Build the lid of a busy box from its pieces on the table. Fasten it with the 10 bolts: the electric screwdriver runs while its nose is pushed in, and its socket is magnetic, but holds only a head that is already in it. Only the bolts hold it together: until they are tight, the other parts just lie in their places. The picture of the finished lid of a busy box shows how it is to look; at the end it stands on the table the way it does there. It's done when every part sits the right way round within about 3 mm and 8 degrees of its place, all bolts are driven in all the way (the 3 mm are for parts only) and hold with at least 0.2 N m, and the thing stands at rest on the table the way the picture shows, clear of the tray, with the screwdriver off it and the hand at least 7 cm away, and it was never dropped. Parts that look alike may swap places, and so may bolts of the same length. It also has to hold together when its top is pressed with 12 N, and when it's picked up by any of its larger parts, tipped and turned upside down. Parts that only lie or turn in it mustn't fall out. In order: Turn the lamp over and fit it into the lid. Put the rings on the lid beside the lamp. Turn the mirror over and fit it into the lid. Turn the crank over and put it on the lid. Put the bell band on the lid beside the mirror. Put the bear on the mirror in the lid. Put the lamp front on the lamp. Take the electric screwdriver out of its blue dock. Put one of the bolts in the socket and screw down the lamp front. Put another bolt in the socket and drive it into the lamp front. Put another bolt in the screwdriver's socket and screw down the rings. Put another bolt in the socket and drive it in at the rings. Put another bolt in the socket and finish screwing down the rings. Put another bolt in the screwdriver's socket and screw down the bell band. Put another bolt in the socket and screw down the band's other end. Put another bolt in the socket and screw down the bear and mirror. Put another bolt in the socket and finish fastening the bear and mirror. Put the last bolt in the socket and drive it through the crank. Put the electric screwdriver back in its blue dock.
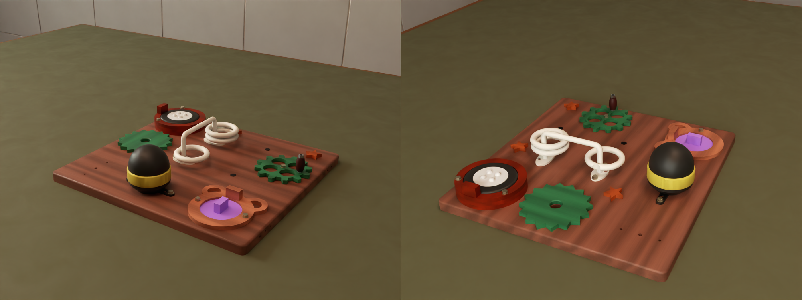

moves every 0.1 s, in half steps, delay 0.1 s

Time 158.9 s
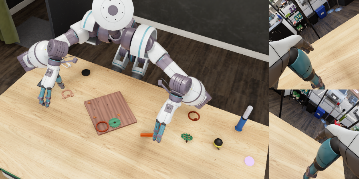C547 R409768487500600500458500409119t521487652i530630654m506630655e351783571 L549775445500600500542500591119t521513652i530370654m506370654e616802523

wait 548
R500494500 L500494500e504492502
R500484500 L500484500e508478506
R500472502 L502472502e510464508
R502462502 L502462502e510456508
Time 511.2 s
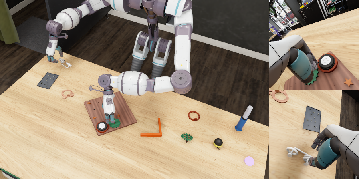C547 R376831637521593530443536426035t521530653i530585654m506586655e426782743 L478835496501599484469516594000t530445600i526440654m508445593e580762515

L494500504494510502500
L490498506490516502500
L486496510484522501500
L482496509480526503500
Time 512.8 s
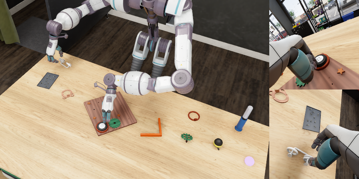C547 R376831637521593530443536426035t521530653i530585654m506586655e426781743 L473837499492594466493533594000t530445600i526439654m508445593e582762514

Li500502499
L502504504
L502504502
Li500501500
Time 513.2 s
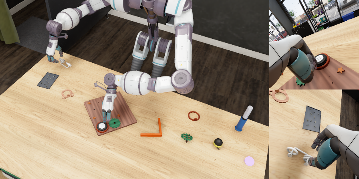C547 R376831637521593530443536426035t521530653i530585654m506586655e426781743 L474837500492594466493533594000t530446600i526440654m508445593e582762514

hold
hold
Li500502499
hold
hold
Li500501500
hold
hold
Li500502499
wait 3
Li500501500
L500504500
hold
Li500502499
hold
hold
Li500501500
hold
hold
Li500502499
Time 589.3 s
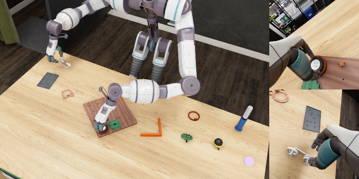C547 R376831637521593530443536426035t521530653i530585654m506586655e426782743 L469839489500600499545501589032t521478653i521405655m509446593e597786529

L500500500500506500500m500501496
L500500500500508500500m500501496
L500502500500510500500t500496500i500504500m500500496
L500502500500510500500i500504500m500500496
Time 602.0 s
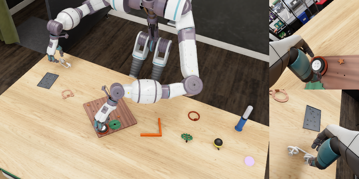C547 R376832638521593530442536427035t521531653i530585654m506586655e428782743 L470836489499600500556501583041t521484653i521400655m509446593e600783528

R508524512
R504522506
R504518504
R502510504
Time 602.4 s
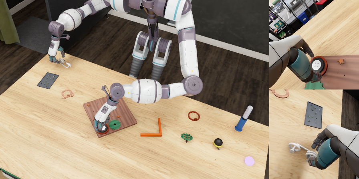C547 R378836640521593529441536427035t521531653i530585654m506586655e431783745 L470836489499600500556501583041t521484653i521400655m509446593e600783528

R502506502
hold
Rt500501500i500499500m500498500
Rt500504500i500496500m500496500
Rt500503500i500499500m500499500
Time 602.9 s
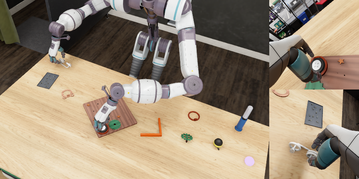C547 R378837641521593529442536427032t521532653i530584654m506584655e432783745 L470836489499600500556501583041t521484653i521400655m509446593e600783528

Rt500507499i500496499m500498499
Rt501511497i500493498m500496498
Rt501511497i500493498
Ri500495499m500497499
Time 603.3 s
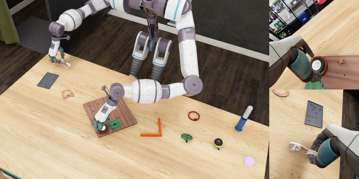C547 R378837641521593529442536427016t522543651i530577653m506580653e432783745 L470836489499600500556501583041t521484653i521400655m509446593e600783528

Rm500498500
hold
Rt500503500i500497500m500498500
hold
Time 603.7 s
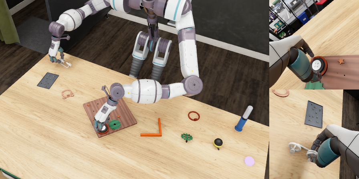C547 R378837641521593529442536427013t522544650i530576653m506578653e432783745 L470836489499600500556501583041t521484653i521400655m509446593e600783528

Rt500504500i500496500m500498500
Rt500505499i500496499m500497500
Rt500506499i500495499
Rt501507499m500497500
Rt501507498
R500502502t501508498i499494498m500496499
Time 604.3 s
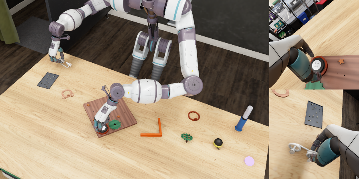C547 R378837640521593529441536427011t522544652i530575654m506576654e432783745 L470836489499600500556501583041t521484653i521400655m509446593e600783528

hold
hold
hold
hold
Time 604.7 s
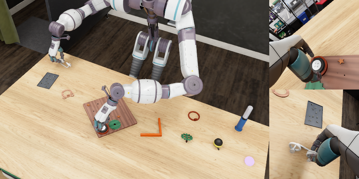C547 R378837641521593529442536427011t522544652i529575653m505576654e432783746 L470836489499600500556501583041t521484653i521400655m509446593e600783528

hold
Rt500509498 L500498500
L500492500
L498488500
L498488500
L498490500
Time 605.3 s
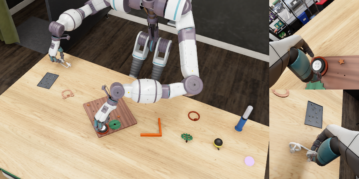C547 R378837641521593529442536427011t522544652i529575653m505576654e432783746 L470835489499600500556501583041t521484653i521400655m509446593e600783528

hold
hold
hold
hold
hold
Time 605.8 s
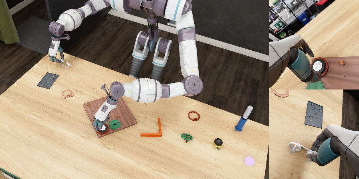C547 R378837641521593529442536427011t522544652i529575654m505576654e432783746 L469834489499600500556501583041t521484653i521400655m509446593e600783527

hold
Ri500494499
Rt500509497
hold
Lt500501500i500499500m500500501
Lt500507501i502491501m499499514
Lt500517501i505481501m498485539
Lt500523499i506479500m497449555
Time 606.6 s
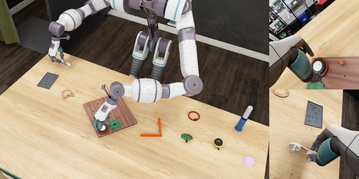C547 R378837641521593529441536427011t522544652i529575654m505576654e432783745 L469834489499600500556501583056t521493655i524389656m508444613e600783527

Lt500521497i506482498m498435543
L500500500i504490498m500450518
Lm500474501
Lm500486499
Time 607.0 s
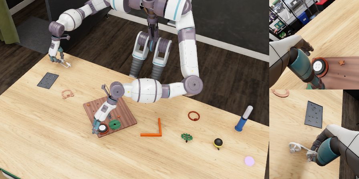C547 R378837641521593529441536427011t522544652i529575654m505576654e432783745 L469834489499600500556501583118t521513652i530371654m506378655e600783527

hold
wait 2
Ri500494498
hold
hold
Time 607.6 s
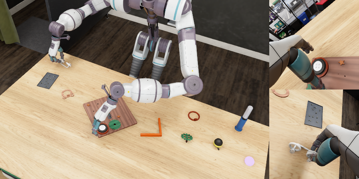C547 R378837641521593529441536427011t522544652i530574654m505576654e432783745 L470834489499600500556501583119t521514652i530371654m506370654e600783527

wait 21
Rm501497499
hold
hold
hold
hold
hold
hold
hold
hold
hold
hold
Rt501510497
hold
hold
hold
hold
hold
R500502500 L500496502t500491502i500503501m500504500
R500496500 L502490504504502502500t500488502i500506501m500507500e510490496
R500488502 L506480506510504506500t500486501i500509501m500510500
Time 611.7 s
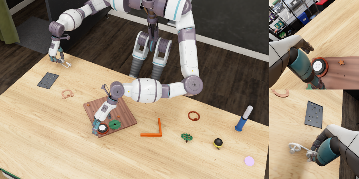C547 R378836641521593529442536427011t522544652i530574654m506576654e432783745 L470833490499600501556500583112t521506653i530375655m506374654e600782527

R502474500i500493498 L514466508518504511500t500488500i500510500m500510500
R504458496498496500500 L520454515524506515500t500490499i500510499m500510500
R506440490494490504500 L523442521529508519500t500491500i500510500m500510501
R511432482490484506500t501511497 L523438525533508519500t500490500i500509500m500511500
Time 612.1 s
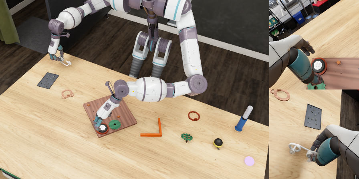C547 R378828640519594528443534425011t522544652i530574654m506576654e431781746 L472824493490598515560494580084t521492653i530388655m506387655e608779527

R517430471484478507500 L521440529535504517500t500490500i500510500m500511500e542480495
R522434457478474507500 L517442535536500513500t500489500i500510500m500511500
R526446443476474503500 L511444542536498511500t500491500i500511500m500510500
R528456431474474499500 L504446548536494507500t500492500i500511500m500511500
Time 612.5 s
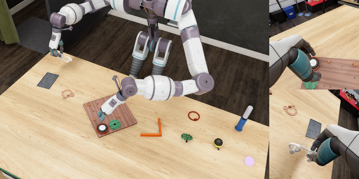C547 R382816633511598519454522414010t522545652i530574654m506576654e431781747 L475813500481592535562483577060t521480653i530400655m506400655e614776526

R529464425474474497500 L500450554538490501500t500492500i500511500m500511500
R531468421474472497500 L494450560538488497500t500492500i500510500m500511500
R533470419472472497500 L492450562538486495500t500491500i500510500m500510500
R533472419472474497500 L490452562536484493500t500492500i500506500m500505500e480494491
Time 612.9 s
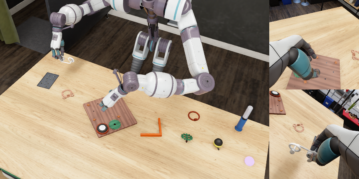C547 R389808614510599501474504403010t522545652i530574654m506576654e427784741 L475801514476578558555462574033t521469653i530415655m506415655e613776526

R531472419472474495500e485526457 L486450562534482491500t500497500i500505500m500504500
R529470417472474495500 L480450557532480489500t500501500i500502500m500501500
R527472417472474495500 L470452551531478485500t500497499i500504499m500503499
R529474419472474497500 L467460541527478483500
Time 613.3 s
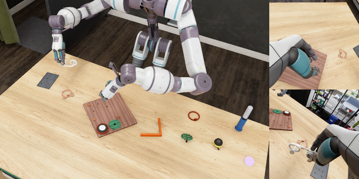C547 R395802597514598485492486401010t522545652i530574654m506576654e422788732 L471790526472565570541442570026t521466653i530420655m506419654e607775524

R529476417470474497500m500496500 L467470529527478483500i500503499
R531478415472472495500 L473484517529478483500t500498500m500501500
R531478413472472495500i500492498m500495499 L478494509529478483500
R531476411472474495500t500503499m500495498e487536425 L478502501527476485500t500502501i500497501m500499501
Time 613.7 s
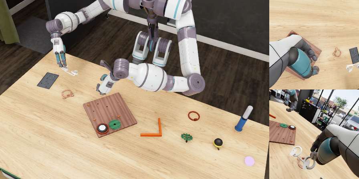C547 R401797582519594472509470405000t523552650i530569653m506573654e419791724 L465786530468556576525427564020t521462653i530423654m506421654e599775522

R533478411472474495500t500502499i500497499 L474504497527476485500
R493504518506504500500i500497499 L506498500496506502500
R478514555516516503500t500503499m500499500 L516496503484516509500
hold
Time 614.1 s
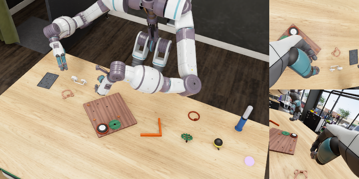C547 R402796576521593469513466407000t523552650i530568653m506569653e416792718 L464786530466553578520423561024t521464653i530420655m506420655e596775522

Ri499497499
hold
hold
hold
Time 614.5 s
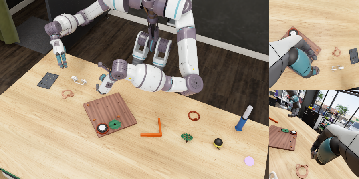C547 R402796577521593469513466407000t522553650i529568653m506569653e417793718 L464786530466553578520423561024t521464653i530420655m506420655e596775522

hold
hold
hold
hold
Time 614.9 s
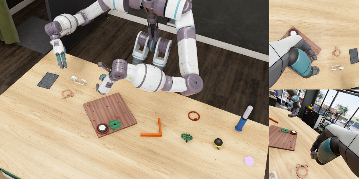C547 R402796577521593469513465407000t522553650i529568653m506569653e417793719 L464785531466553578520424561024t521464653i530420655m506420655e596775522

hold
hold
hold
hold
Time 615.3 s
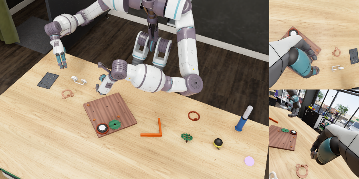C547 R402796577521593469513465407000t522553650i529568653m506569653e417793719 L464786531466553578520423561024t521464653i530420655m506420655e596775522

hold
hold
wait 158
R502500500
R506504500504502502500t500498500i500501500m500503500
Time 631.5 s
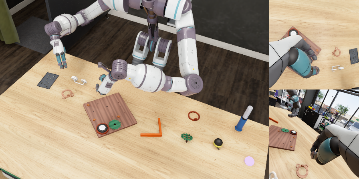C547 R402796577521593469513465407000t522553650i529568653m506569653e417793719 L464786531466553578520423561024t521464653i530420655m506420655e596775522

R510510502506506502500t499488502i501509501m500510501
R520520507512510502500t499482503i501514502m500514502
R532532509518514505500t499484503i500512502
R542538511524518507500
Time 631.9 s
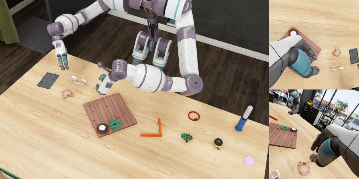C547 R406800578517595475507474404025t521536653i530581655m506582655e417792720 L464786531466553578520423561024t521464653i530420655m506420655e596775522

R546544514526522507500e506502504
R546546514528524507500i500501500
R544548514528524507500
R542548511528522507500
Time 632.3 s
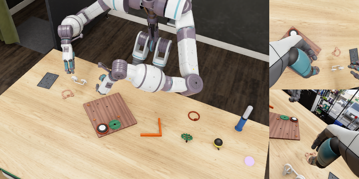C547 R415810582510599492492492401030t521533654i530583655m506583655e417792720 L464786531466553578520423561024t521464653i530420655m506420655e596775522

R542552511528522505500
R540552509528522505500
R536554507528522505500e508528456
R528552505528522503500
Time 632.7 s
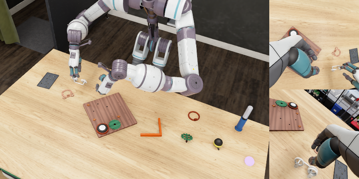C547 R423821585507599510476511404030t521533654i530583655m506583655e418797714 L464786531466553578520423561024t521464653i530420655m506420655e596775522

R522550503526520501500
R516544503522516501500
R512536502516512501500
R508524502510508500500
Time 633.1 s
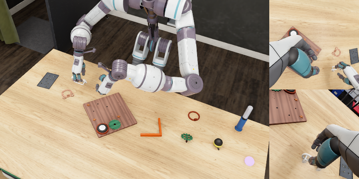C547 R426830586509597524465526410030t521533654i530583655m506583655e420802706 L464786531466553578520423561024t521464653i530420655m506420655e596775522

R506514500506504498500
R504506500
R502502500502500500500
hold
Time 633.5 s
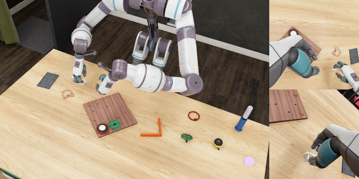C547 R427832586510596527463529412030t521533654i530583655m506583655e420803705 L464786531466553578520423561024t521464653i530420655m506420655e596775522

hold
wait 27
R502504502
R504508506
R506516510
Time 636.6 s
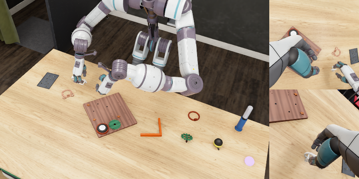C547 R428832587510596527463529412030t521533654i530583655m506583655e421803705 L464786531466553578520423561024t521464653i530420655m506420655e596775522

R506522512
R506530514
R504532512
R504528510
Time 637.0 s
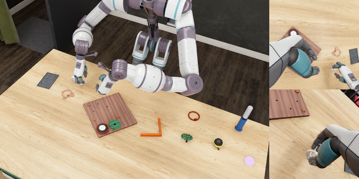C547 R429837589510596527463529412030t521533654i530583655m506583655e423802709 L464786531466553578520423561024t521464653i530420655m506420655e596775522

R502518506
R502510502
hold
hold
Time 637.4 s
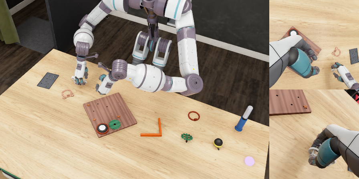C547 R429841590510596527463529412030t521533654i530583655m506583655e424803711 L464786531466553578520423561024t521464653i530420655m506420655e596775522

Rt500502500i500499500m500498500
Rm500499500
Rt501507499i500496499m500498499
Rt501512497i500492498m500496498
Rt501515496i500491498m500495498
Rt501509497
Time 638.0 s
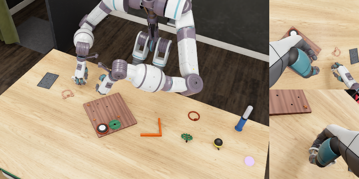C547 R429841590510596527463529412015t522542652i530577653m506579653e424803711 L464786531466553578520423561024t521464653i530420655m506420655e596775522

Rt501507498i500495499m500497500
hold
Rt501507498i500494498m500496499
Rt501508498m500496499
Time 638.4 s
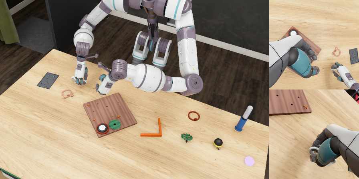C547 R429841590510596527463529412012t522545651i530575653m506578654e424803711 L464786531466553578520423561024t521464653i530420655m506420655e596775522

hold
Rt500509498
Ri500494499
Rt501510497m500496499
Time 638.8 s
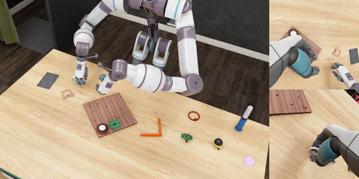C547 R429841590510596527463529412011t522545652i530575653m506577654e424803711 L464786531466553578520423561024t521464653i530420655m506420655e596775522

Ri500493498
Rt501510497m500495499
hold
hold
Rt501511497m500495498
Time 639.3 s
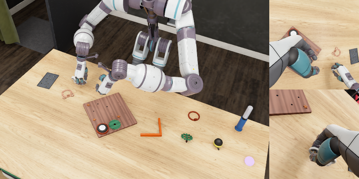C547 R429841590510596527463529412010t522544652i530574653m506576654e424803711 L464786531466553578520423561024t521464653i530420655m506420655e596775522

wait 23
Rm500495498
hold
hold
hold
hold
hold
hold
hold
hold
hold
hold
hold
hold
hold
Ri500494499
hold
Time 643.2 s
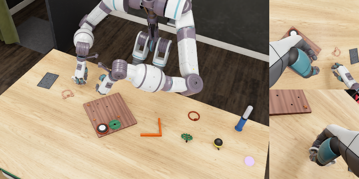C547 R429841590510596527463529412010t522544652i530574653m506576654e424803711 L464786531466553578520423561024t521464653i530420655m506420655e596775522

hold
Ri500492498m500494498
hold
hold
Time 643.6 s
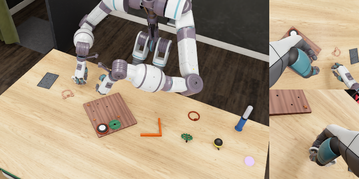C547 R429841590510596527463529412010t522545652i530574654m506576654e424803711 L464786531466553578520423561024t521464653i530420655m506420655e596775522

Rt500512496
hold
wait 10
R500500502i500493497
R500496502
